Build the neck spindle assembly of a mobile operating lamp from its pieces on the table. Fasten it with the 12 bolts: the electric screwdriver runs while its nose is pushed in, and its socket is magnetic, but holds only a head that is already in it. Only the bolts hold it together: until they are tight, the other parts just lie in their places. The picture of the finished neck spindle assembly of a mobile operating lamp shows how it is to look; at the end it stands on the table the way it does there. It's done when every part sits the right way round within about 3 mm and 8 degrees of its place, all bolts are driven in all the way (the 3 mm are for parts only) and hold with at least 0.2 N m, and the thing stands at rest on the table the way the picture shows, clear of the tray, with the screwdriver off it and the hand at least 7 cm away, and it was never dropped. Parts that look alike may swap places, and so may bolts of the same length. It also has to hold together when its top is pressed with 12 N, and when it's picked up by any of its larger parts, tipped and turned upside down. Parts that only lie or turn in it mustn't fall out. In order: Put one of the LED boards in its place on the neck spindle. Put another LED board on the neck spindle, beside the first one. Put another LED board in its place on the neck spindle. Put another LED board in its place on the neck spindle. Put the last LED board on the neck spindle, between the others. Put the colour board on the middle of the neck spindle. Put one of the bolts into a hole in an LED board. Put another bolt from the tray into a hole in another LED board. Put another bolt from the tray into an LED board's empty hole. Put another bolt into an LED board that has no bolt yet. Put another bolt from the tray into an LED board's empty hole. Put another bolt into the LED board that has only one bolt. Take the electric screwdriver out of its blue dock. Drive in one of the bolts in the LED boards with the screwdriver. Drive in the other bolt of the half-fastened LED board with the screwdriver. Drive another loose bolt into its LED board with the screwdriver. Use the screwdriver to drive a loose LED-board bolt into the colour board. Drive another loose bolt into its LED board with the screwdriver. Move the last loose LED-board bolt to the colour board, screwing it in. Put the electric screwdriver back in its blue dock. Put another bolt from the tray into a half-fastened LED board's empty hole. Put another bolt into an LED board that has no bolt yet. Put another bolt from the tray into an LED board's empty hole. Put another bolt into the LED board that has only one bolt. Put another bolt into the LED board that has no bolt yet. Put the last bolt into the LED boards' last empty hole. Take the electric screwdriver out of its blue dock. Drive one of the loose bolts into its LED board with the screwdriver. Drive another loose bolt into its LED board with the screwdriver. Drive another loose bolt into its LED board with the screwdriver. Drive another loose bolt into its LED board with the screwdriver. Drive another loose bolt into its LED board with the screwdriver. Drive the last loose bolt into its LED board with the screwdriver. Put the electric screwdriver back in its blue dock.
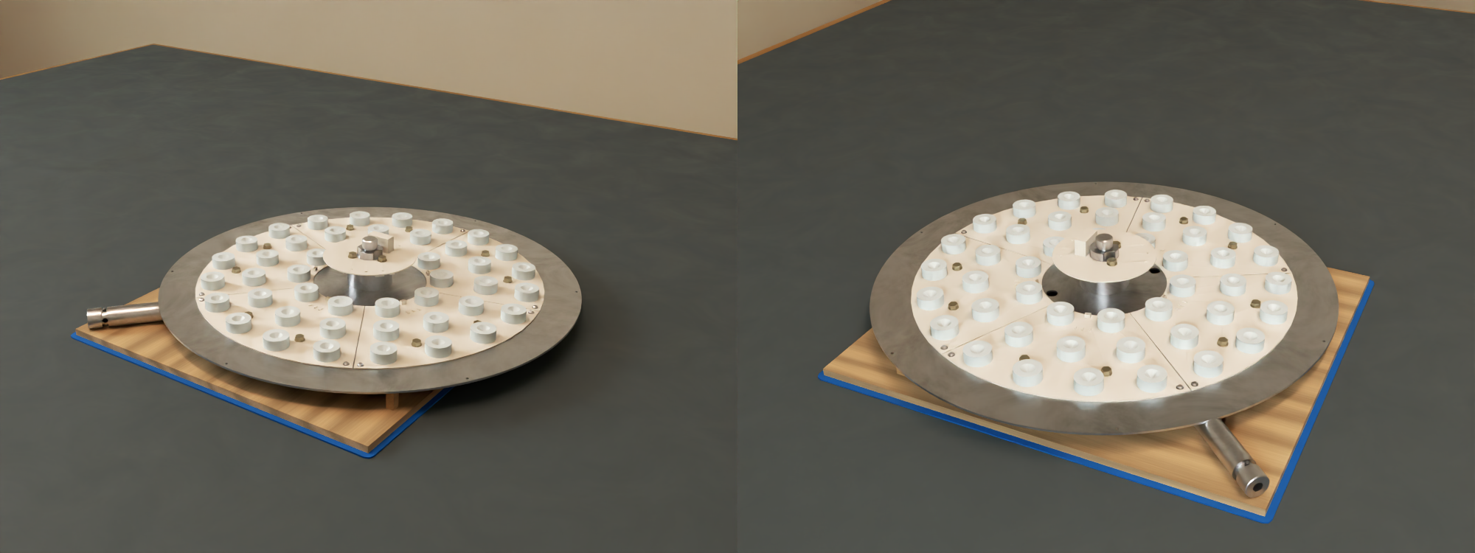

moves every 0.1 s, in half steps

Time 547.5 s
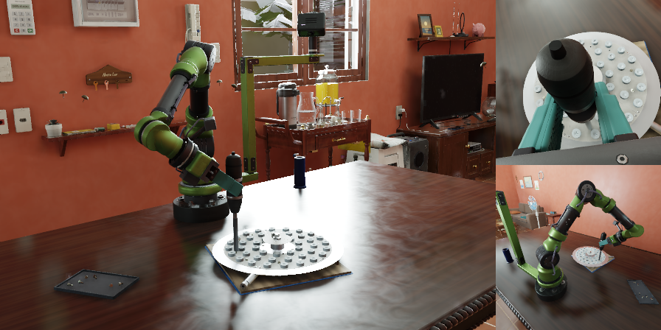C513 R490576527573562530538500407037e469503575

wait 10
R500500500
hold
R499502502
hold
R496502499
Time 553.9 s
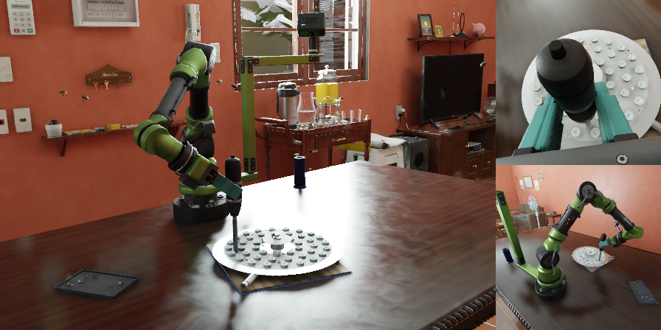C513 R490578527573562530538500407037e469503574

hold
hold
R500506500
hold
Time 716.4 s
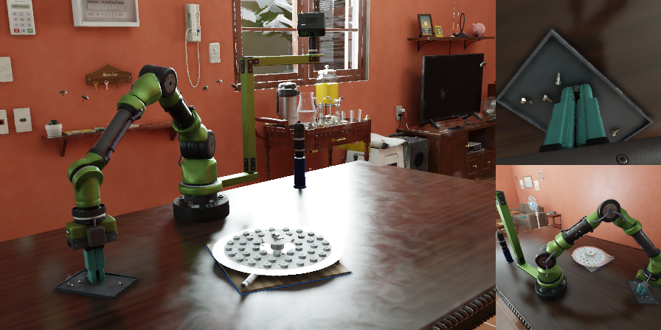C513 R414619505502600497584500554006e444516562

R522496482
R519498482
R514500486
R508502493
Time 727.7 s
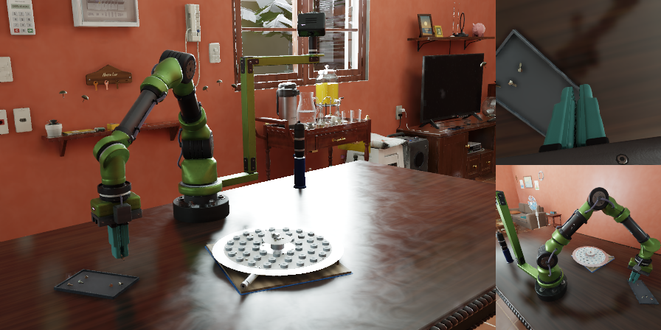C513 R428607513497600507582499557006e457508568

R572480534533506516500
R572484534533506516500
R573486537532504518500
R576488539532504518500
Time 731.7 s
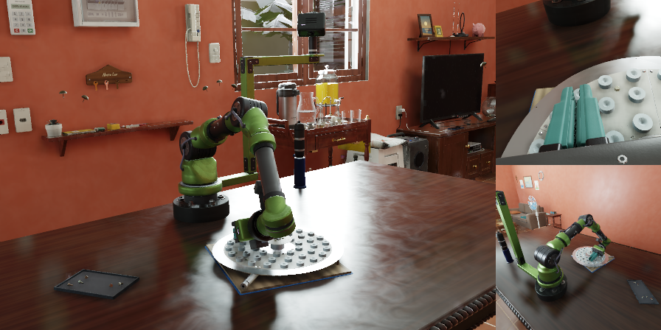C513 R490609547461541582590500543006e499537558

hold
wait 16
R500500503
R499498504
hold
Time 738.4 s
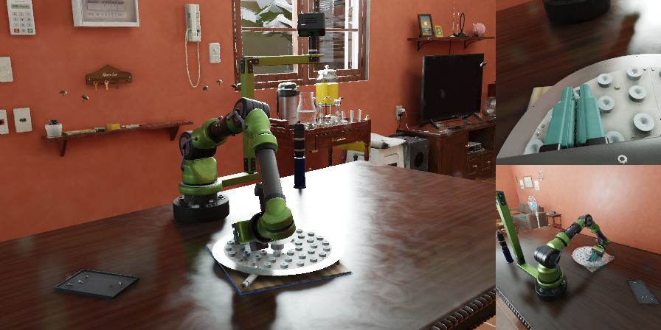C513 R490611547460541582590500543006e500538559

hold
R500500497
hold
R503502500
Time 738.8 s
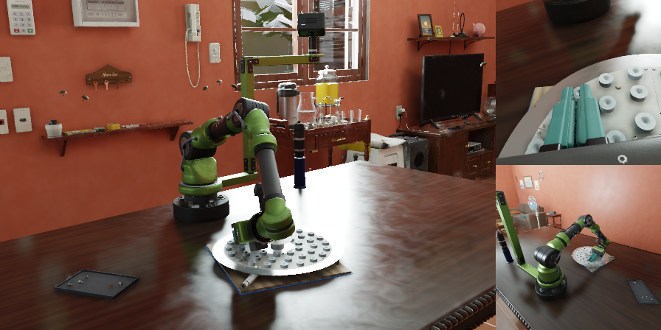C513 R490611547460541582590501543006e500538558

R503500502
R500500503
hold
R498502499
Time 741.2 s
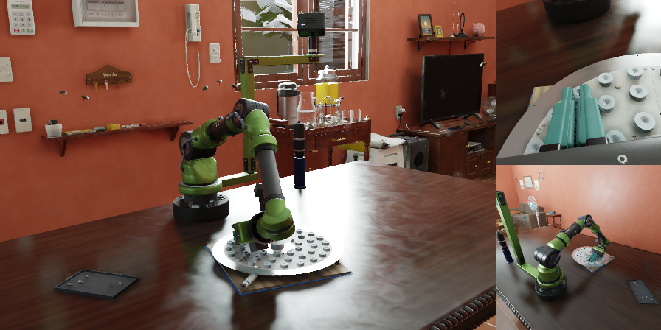C513 R490611547460541582590500543006e500538558

hold
hold
R498502499
hold
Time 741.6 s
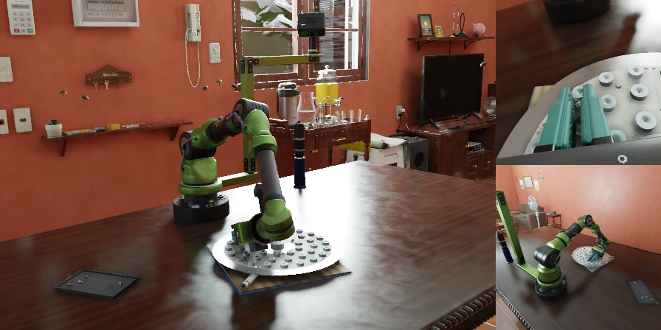C513 R490611547460541582590500543012e500539558

hold
R501500498
R501496498
R501492498
R501490498500500500512
R502488497
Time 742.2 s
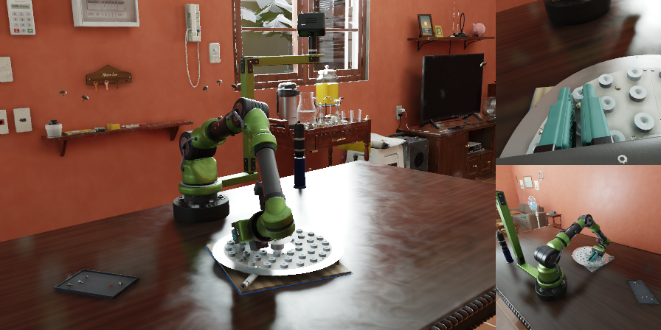C513 R490610547460541582590500543012e499538558

R504488495
R504488495
R501488496
R501490498
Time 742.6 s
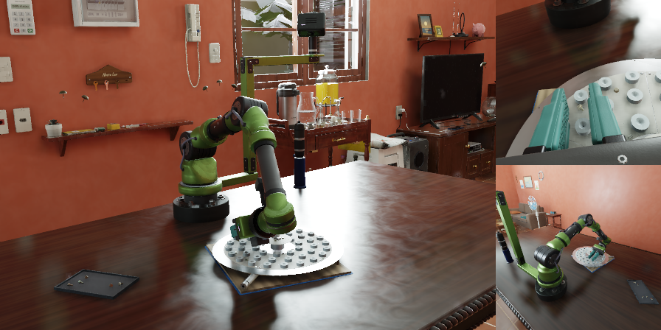C513 R490607546460541582590501543024e499537558

R500494500
hold
hold
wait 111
R500496500
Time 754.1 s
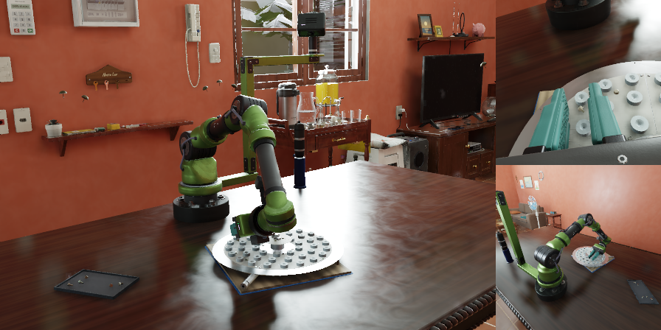C513 R490606546460541582590500543024e499536559

R494486498498498499500
R485474490497496495500
R466470478494492488500
R446472465489488481500
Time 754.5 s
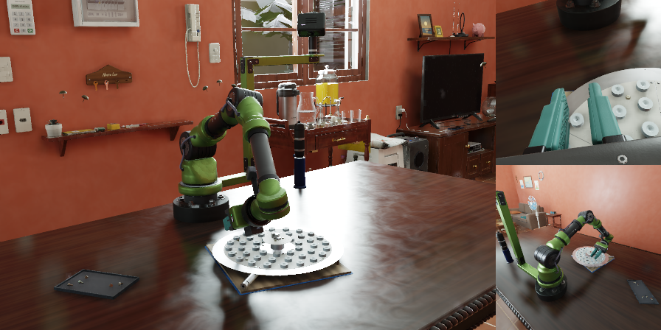C513 R485601542460546579588496547024e496532559

R431478456487482477500
R419484451486478476500
R417490450486476476500
R420494450487474477500
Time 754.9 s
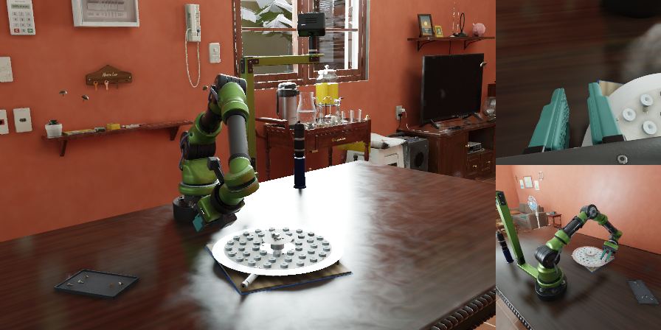C513 R468598532457562566577487562024e487524560

R420498453486474479500
R419502454485474480500
R418506456486472482500
R415508456487470484500
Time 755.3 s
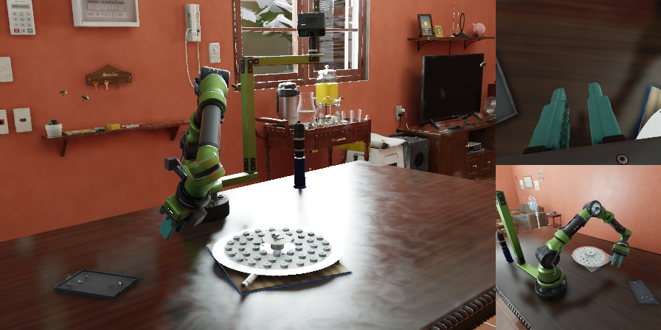C513 R449599522456574550561483578024e478519560

R412508456487470484500
R411508458486468486500
R411508458484468488500
R412510456486468489500
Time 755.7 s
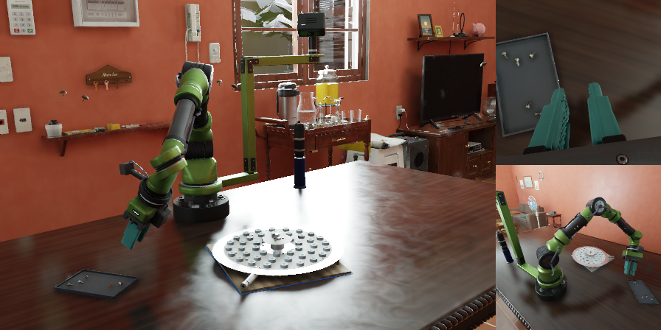C513 R430600512454583531539487591024e468515561

R411510461487466490500
R412512464488466493500
R410520462487468494500
R414528463487468494500
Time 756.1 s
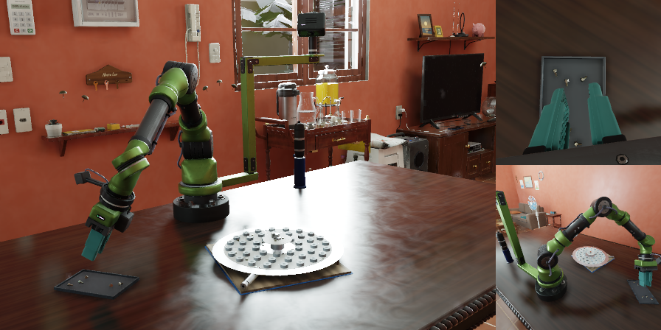C513 R410604504453588512515495599024e458514561

R425532472490472497500
R439534480491478498500
R463534489493486499500
R481528495496492502500
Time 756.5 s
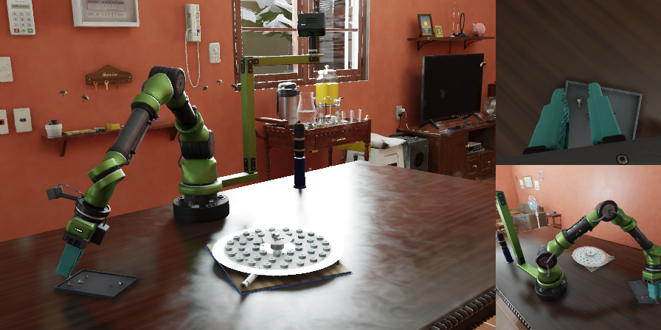C513 R399611500454589500500500600024e450517560

R493516499
R497504500500500500500
hold
R501500498
hold
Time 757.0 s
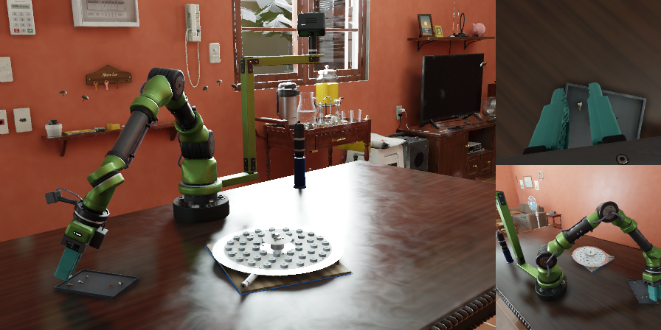C513 R398613500453588500500500600024e449518559

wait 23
R500500500500500500486
R500504500500506500500
R500508500499510502500
R501512498499510502500
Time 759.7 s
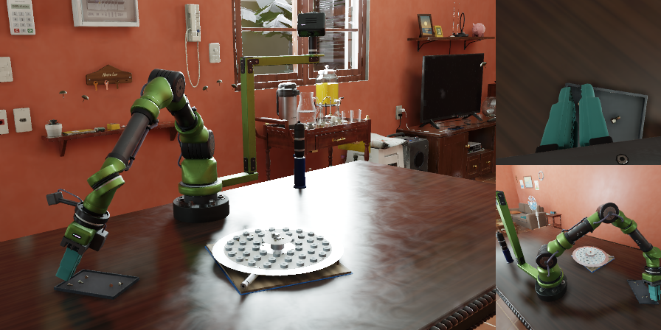C513 R399613500453588501504501600010e450519558

R501512498500508500500
R500510497
R498510499
R500510500
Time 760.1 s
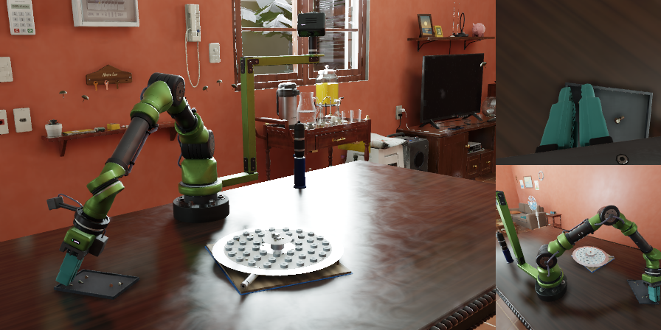C513 R399616499453588503507501600010e450521557

R500510500
R500508500
R499506502
R499504502
hold
R499506502500500500490
hold
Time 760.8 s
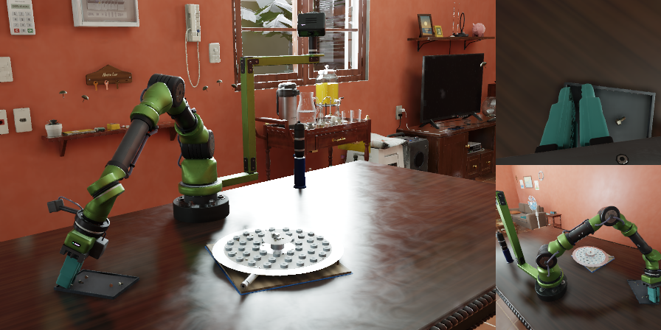C513 R399617499453588502507501600010e450522556

hold
hold
hold
hold
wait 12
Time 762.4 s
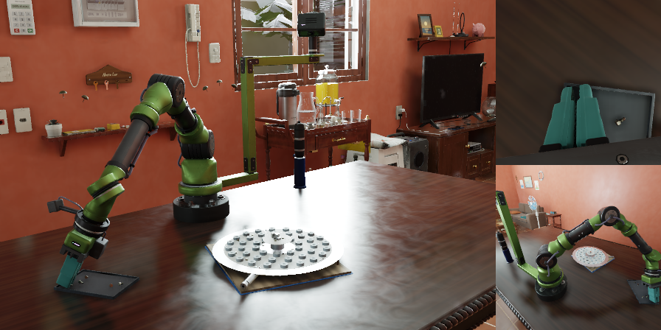C513 R398617499453588502507501600006e450522556

hold
R500504500
R500500500
R500496500
R502492501
R508490499
R518492496
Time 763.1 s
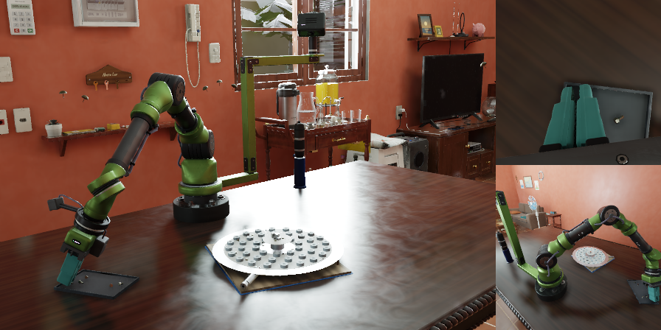C513 R399616499453588502507501600006e450521557

R530494498
R544496499
R547498499
R542502498
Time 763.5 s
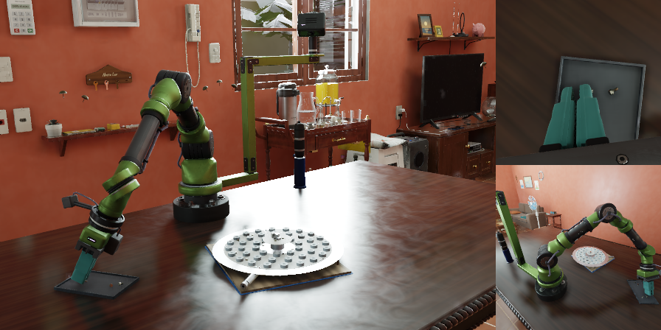C513 R408615499453588502507501600006e455519557

R531504499
R523504500
R513506500
R507508498
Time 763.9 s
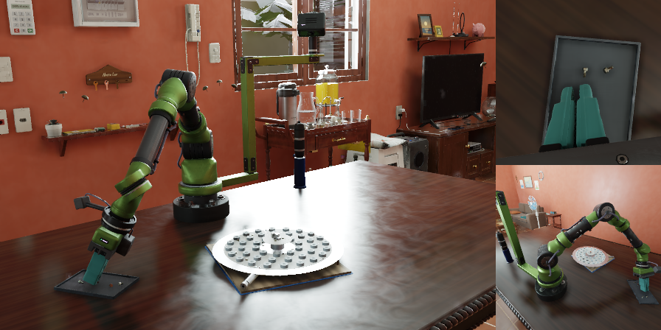C513 R413616499453588503507501600006e457519557

R501508498
R498508499
hold
R500504500500500500515
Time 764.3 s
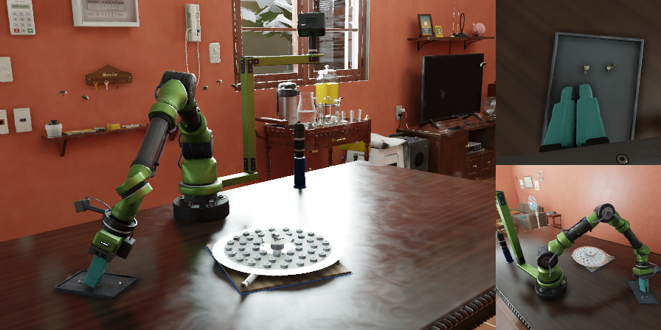C513 R413617498453588502507501600006e457520557

R500504500500500500504
hold
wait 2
R500504503
R500504503500500500514
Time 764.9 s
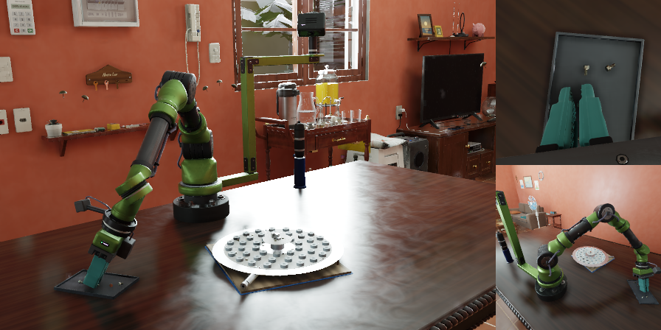C513 R413617498453588502507501600010e457520557

R502496501501500498500
R502488501501500496500
R500486500499500489500
R499494502499500482500
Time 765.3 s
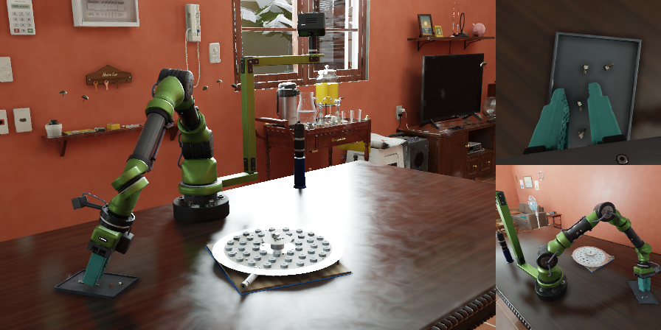C513 R413615499458591502507501600024e455518558

R497500500498500473500
R497502500498500468500
R499502502499500466500
R499502502499500466500e453502511
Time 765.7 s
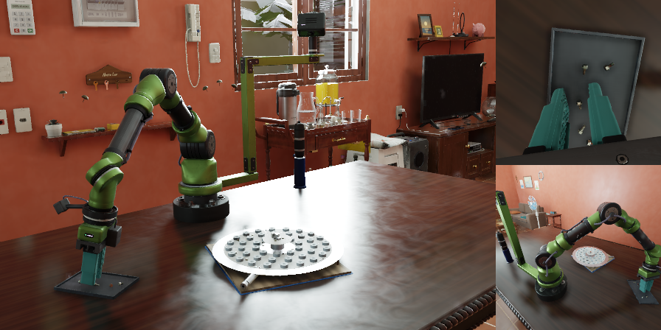C513 R413616499481598501507500600024e445518561

R499502502496500466500e461506508
R498500499496500466500
R499500502498500473500e470512502
R499500502499500479500
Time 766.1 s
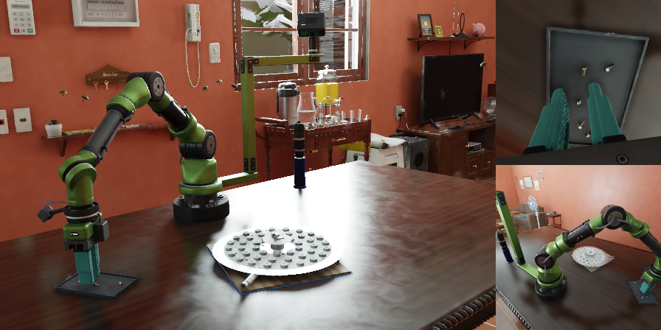C513 R412616499503600499507501600024e437519562

R500498500498500483500e486510499
R498498499498500486500
R501498498499500489500
R500500500
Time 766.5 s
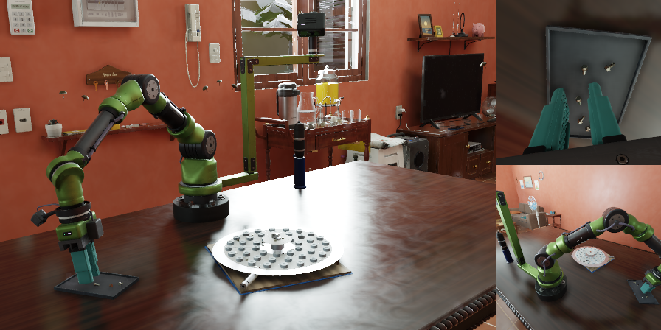C513 R412615499513599498507501600024e433521562

hold
hold
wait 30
R498500499500500500486
R498504499e508504493
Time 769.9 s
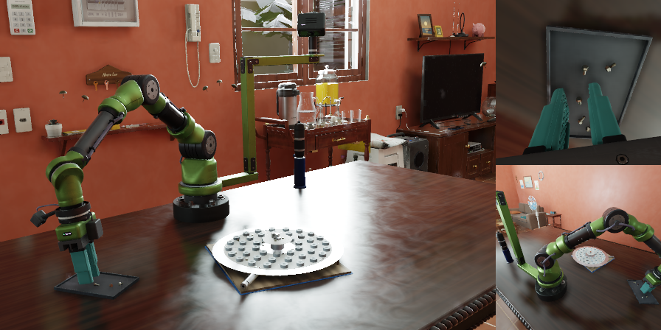C513 R412616499513599498507501600024e433521562

R500508500502502501500
R501508498
R498508499e509506492
R500506500
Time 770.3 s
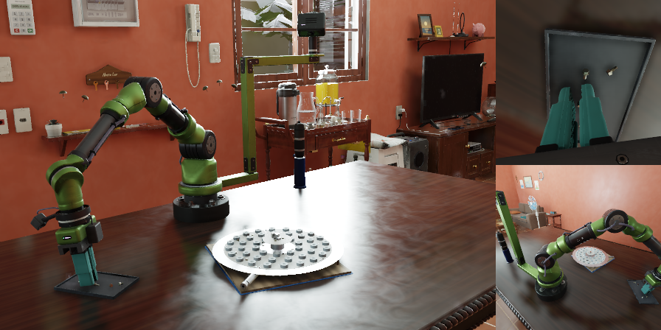C513 R412617499512599499508501600010e435522560

R502506501e511504493
R500506500
R501506498
R500504500e511504493
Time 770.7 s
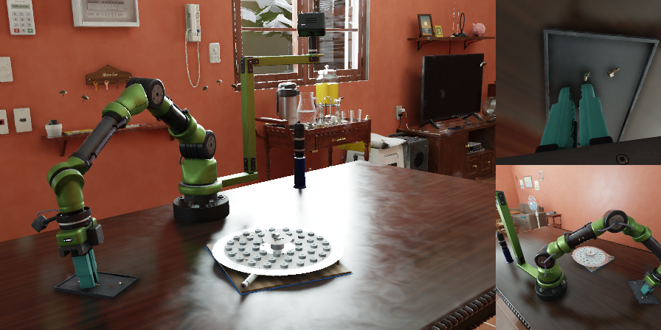C513 R412619499512599498508501600010e436523559

R500504500
hold
hold
R500504500500500500490
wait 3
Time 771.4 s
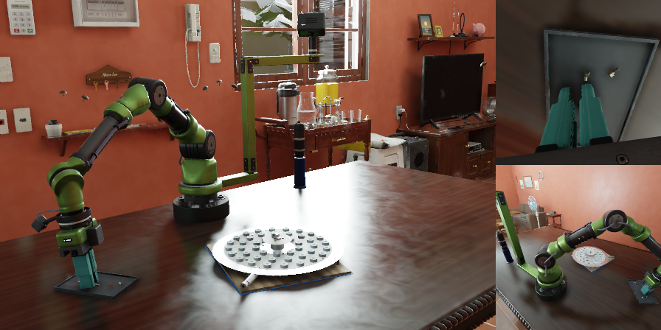C513 R412619499512599499508500600006e438523558

hold
hold
hold
hold
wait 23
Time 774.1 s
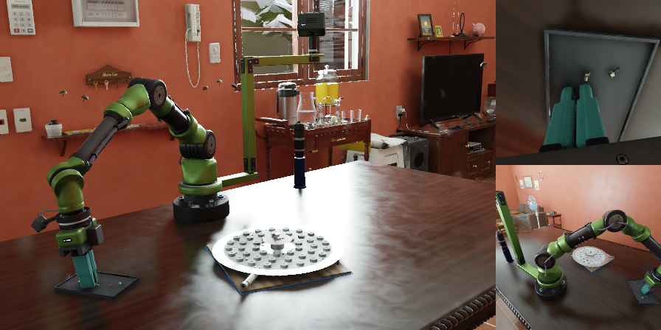C513 R412619498512599498508501600006e438523558

hold
hold
R502502501
R500488503501500498500e510498497
R505472504504502498500
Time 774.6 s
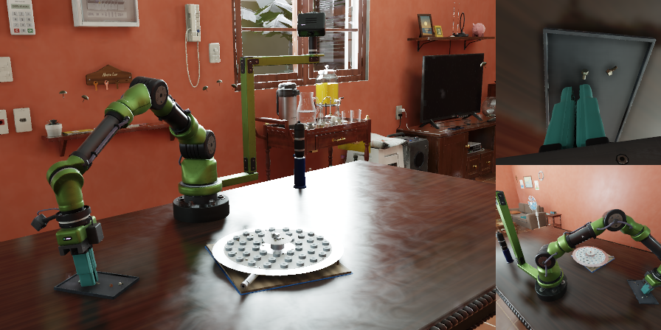C513 R412617499513599499508500600006e439523558

R525458507508508493500
R549452513516514487500e523488503
R566458516522518485500
R575470518528520484500
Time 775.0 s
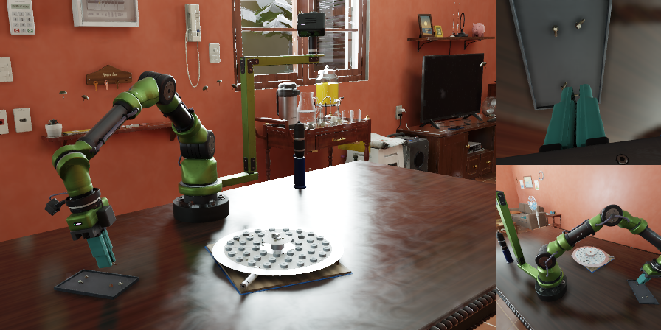C513 R424608502522597510519486597006e444520559

R575478524530522485500
R575480528530522488500
R579480529530522491500
R581480526531522494500
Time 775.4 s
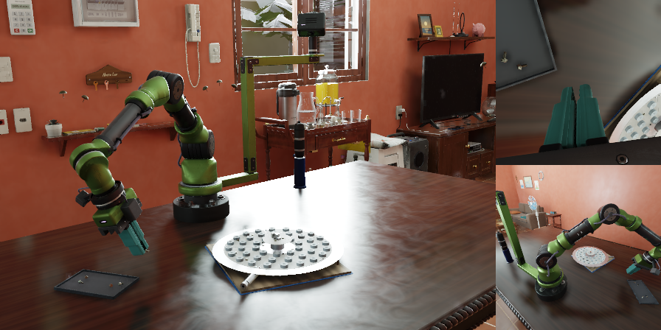C513 R441603508533591526533463587006e449520558

R582484529532520495500
R580488535532520498500
R577492535533520500500
R576492532532518502500
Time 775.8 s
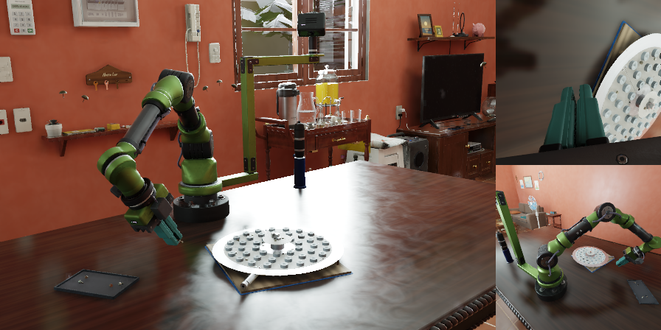C513 R458601515539582542544444570006e456519557

R578492533532518505500
R580494535533518510500
R578492536533516513500
R576492539532514515500
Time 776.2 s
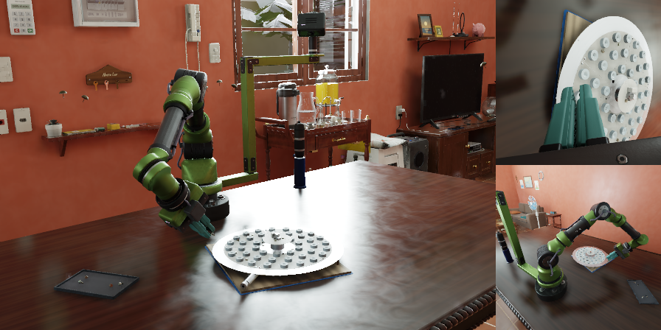C513 R476599523539573556557433548006e464519557

R572494538530514516500
R570496537529512518500
R567498538530510521500
R563498537527510524500
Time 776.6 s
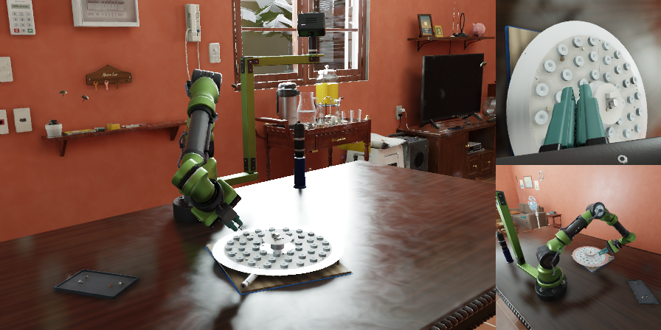C513 R491598531534565568571435527006e473520558

R563500539526510525500
R565500541526508525500
R564502538525506527500
R561502533522506530500e551518507
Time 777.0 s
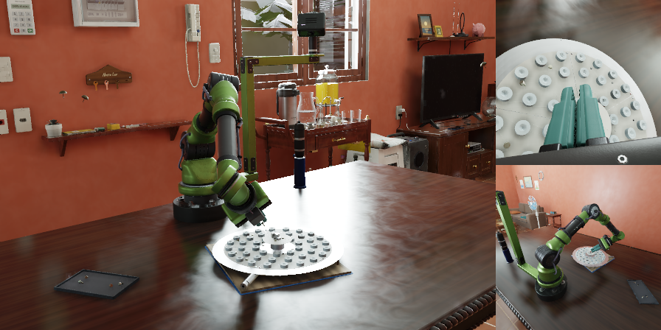C513 R505598539525558578584448511006e483522559

R558502533521504532500
R556504532519504530500
R554508532519504530500
R551512532518502532500
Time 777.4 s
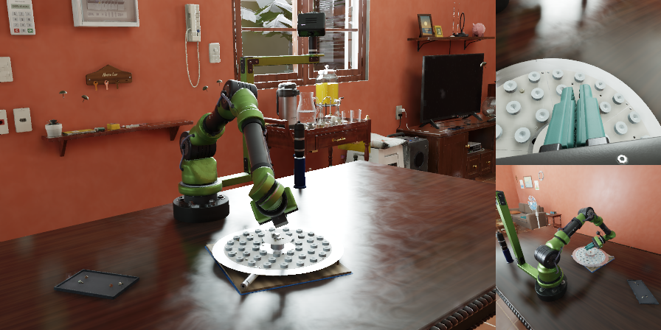C513 R516599546516551584594466503006e493527561

R547514534517500534500
R544516535515500532500
R536518531513500528500
R530522526510498526500
